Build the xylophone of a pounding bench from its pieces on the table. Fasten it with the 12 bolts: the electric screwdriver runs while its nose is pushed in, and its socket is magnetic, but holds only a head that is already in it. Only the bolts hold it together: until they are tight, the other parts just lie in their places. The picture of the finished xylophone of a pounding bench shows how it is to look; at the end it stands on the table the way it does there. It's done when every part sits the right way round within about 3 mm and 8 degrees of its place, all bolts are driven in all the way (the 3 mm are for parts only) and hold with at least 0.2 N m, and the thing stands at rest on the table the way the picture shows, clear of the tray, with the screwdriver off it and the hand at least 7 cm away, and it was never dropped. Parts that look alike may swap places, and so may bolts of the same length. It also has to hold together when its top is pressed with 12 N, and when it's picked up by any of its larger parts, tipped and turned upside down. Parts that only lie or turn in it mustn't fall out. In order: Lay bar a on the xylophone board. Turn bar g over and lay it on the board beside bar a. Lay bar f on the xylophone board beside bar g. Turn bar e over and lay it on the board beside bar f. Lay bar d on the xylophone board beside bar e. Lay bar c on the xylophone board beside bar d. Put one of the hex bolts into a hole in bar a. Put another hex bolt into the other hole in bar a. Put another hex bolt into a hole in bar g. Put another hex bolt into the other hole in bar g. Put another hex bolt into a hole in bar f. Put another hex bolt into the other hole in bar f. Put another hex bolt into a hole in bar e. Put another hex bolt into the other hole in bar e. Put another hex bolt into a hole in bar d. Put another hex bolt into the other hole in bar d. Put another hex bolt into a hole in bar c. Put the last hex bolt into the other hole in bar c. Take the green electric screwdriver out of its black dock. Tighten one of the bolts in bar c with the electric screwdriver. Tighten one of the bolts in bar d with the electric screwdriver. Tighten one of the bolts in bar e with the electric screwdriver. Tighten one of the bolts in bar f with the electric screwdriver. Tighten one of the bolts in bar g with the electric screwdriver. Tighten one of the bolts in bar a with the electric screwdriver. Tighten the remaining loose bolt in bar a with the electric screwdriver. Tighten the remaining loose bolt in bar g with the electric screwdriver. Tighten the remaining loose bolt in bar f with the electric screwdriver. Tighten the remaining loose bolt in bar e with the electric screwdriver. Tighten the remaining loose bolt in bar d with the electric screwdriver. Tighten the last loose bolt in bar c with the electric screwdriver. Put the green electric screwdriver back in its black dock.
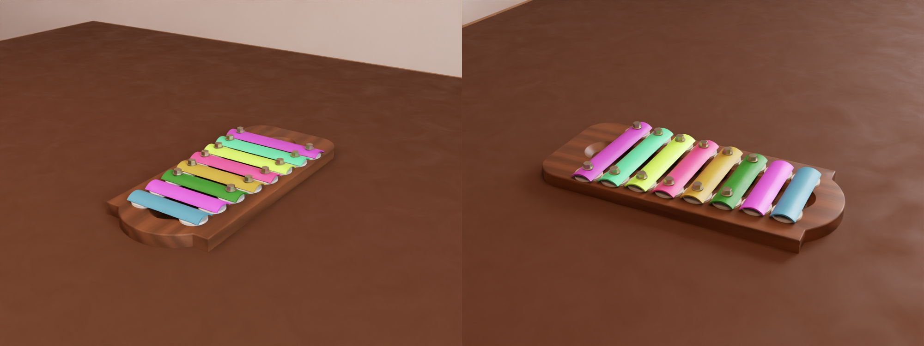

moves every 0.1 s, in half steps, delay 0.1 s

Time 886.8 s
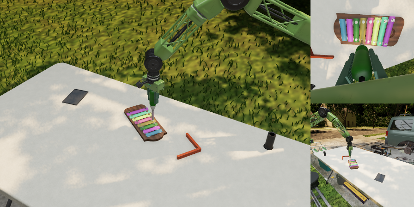C536 R497745591500600501425499566036e581599590

R499504502502474499500
hold
R500504500
R500506500501500498500
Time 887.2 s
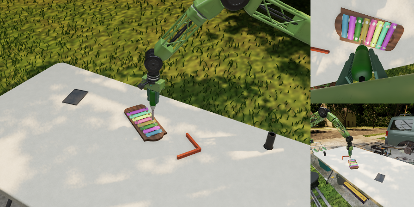C536 R497745591500600501418499557036e580600590

hold
hold
hold
hold
